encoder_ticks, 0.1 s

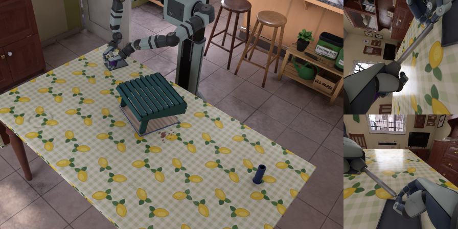R joints 102 16 -7 99 -37 41 18, 547 -218 41, 31 63 -71, 86 -51 -7, 0, tips 15 35 90, 16 44 92, 5 38 53, -8 36 47. L joints 73 -3 79 59 19 42 -106, 634 -104 77, 48 21 -85, -69 69 -22, 0, tips 29 -53 87, 16 -30 58, 4 -29 58, -8 -27 53. Torso joints 744. Base. Camera 1823 1338 1449, -58 -44 -69, -65 75 7
3207,2232,1968,3172,1631,2511,2257,0,15,35,90,16,44,92,5,38,53,-8,36,47,2879,2016,2950,2721,2267,2530,845,0,29,-53,87,16,-30,58,4,-29,58,-8,-27,53,744,0,0,2048

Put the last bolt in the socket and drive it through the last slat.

3209,2231,1968,3176,1631,2512,2257,0,18,49,82,20,29,78,5,38,53,-8,35,48,2879,2017,2952,2723,2269,2531,846,0,29,-54,86,17,-38,48,5,-38,50,-8,-36,44,744,0,0,2048
